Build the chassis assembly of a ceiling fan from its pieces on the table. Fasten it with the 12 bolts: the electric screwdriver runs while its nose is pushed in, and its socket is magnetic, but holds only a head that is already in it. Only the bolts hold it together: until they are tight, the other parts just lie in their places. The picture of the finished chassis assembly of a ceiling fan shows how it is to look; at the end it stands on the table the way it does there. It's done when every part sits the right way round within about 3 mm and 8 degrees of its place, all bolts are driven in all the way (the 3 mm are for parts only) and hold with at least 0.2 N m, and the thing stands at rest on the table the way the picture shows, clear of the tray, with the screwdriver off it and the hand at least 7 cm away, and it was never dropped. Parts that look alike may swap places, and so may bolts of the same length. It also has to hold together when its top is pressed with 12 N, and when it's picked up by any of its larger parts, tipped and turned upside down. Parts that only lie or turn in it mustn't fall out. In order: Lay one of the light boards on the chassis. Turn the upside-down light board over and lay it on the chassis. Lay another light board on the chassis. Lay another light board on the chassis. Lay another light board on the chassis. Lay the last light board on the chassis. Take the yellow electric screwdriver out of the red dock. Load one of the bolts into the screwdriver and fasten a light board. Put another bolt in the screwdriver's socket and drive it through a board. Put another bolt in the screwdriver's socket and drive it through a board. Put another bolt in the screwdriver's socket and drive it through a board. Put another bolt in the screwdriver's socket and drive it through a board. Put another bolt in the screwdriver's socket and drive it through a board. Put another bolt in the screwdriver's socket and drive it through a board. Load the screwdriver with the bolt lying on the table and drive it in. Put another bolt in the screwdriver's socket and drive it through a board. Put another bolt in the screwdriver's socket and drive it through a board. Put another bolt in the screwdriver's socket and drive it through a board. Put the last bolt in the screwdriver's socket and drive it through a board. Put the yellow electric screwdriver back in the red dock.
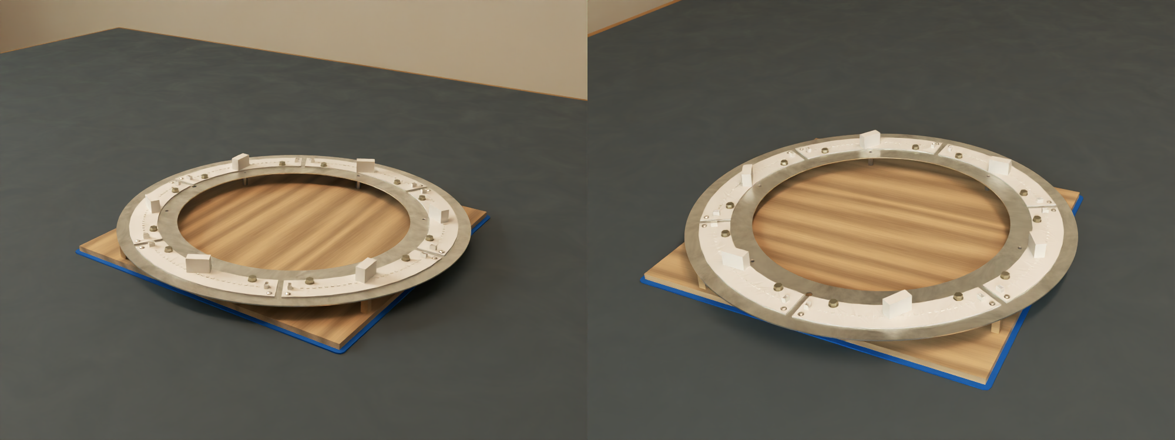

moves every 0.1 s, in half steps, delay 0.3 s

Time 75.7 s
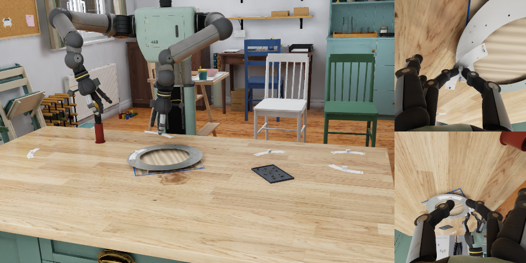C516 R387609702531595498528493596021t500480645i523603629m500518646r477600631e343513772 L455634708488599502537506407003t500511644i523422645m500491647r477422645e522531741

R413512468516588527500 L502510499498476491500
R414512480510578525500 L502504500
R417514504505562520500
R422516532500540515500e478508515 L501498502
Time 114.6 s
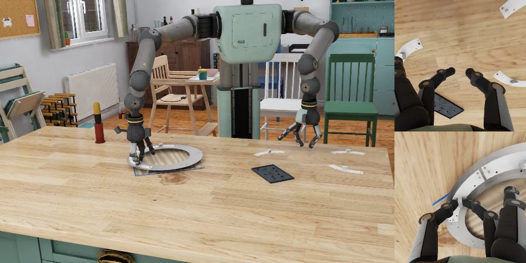C516 R438646653500600500530500595011t500485644i523588640m500514647r477590639e450538719 L603639667497600504585504448020t500520645i523398629m500482647r477398629e636536724

Rt500496500r500506494
R501496502t500501500i500507494r500504496
R501490502t500503500i500504496r500503497
R501484504t500504500i500504496
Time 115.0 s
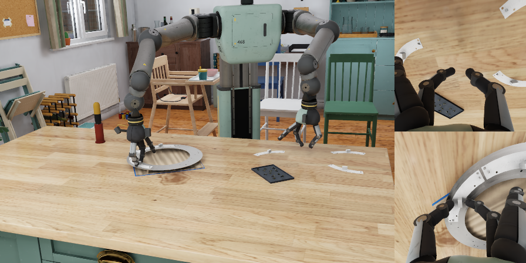C516 R438646653500600500530500595024t500477645i523597634m500518647r477600631e450538719 L603639667497600504585504448020t500520645i523398629m500482647r477398629e636536724

R504476509i500504497r500504496
R506472518r500504496
R512474534
R516482551i500501499
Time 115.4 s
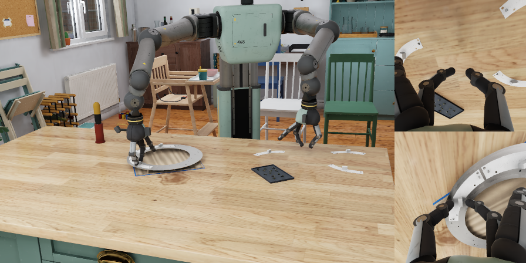C516 R438644654500600500530500595021t500480644i523599632m500518647r477599632e448536720 L603639667497600504585504448020t500520645i523398629m500482647r477398629e636536724

R519488563r500504496
R519490563
R516492550
R511494530
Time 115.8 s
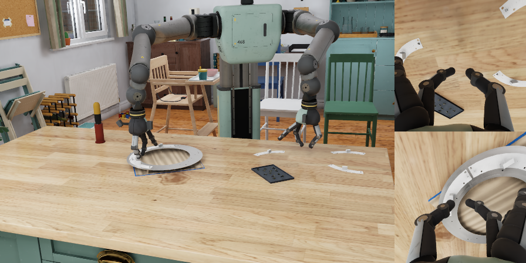C516 R440640661500600500530500595020t500480644i523603629m500518647r477599632e439532729 L603639667497600504585505448020t500520645i523398629m500482647r477398629e636536724

R507496514r500504496
hold
hold
Rr500504496
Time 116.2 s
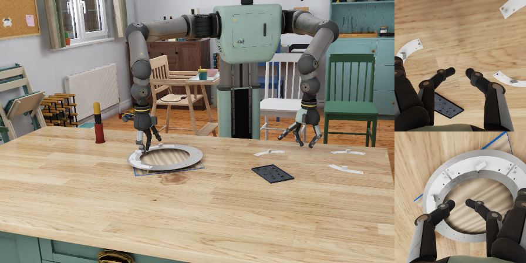C516 R443639670500600500530500595020t500480644i523602629m500518647r477599633e434531735 L603639667497600504585504448020t500520645i523398629m500482647r477398629e636536724

hold
hold
Rr500504496
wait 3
Rr500504496
hold
hold
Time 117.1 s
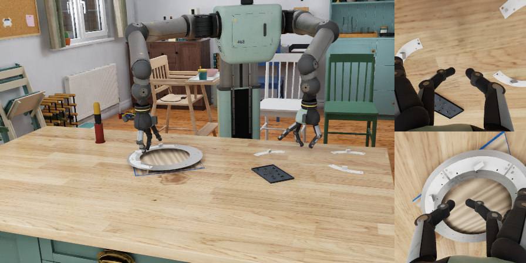C516 R443639670500600500530500595020t500480644i523602629m500518647r477597634e434531735 L603639667497600504585504448020t500520645i523398629m500482647r477398629e636536724

hold
Rr500504496
hold
hold
hold
Rr500504496
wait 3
Rr500504497
hold
hold
Rr500504496
hold
Rr500504497
Rr500502498
Rr500504496
Rr500502498
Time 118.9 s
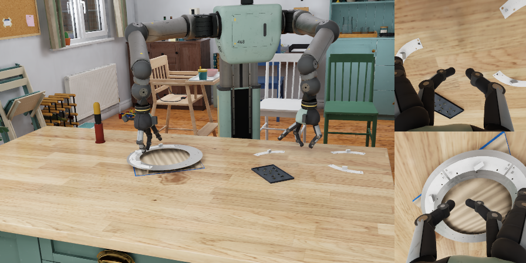C516 R443639670500600500530500595020t500480644i523602629m500518647r477599632e434531735 L603639667497600504585504448020t500520645i523398629m500482647r477398629e636536724

hold
hold
hold
hold
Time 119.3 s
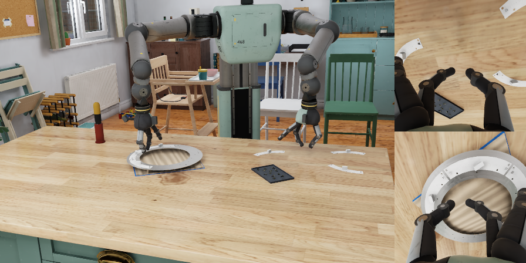C516 R443639670500600500530500595020t500480644i523602629m500518647r477603629e434531735 L603639667497600504585504448020t500520645i523398629m500482647r477398629e636536724

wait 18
R503498503 L503498505
R514498503500496500500 L508496510
R528496505500494500500 L518492517
R551496509500488500500 L533490531
R573498512500482500500t500499501m500499500 L547486543498502500500
R593498517500478500500t500500501m500499500 L561482554
R602498520500476500500m500499500e521494474 L571480563500502500500
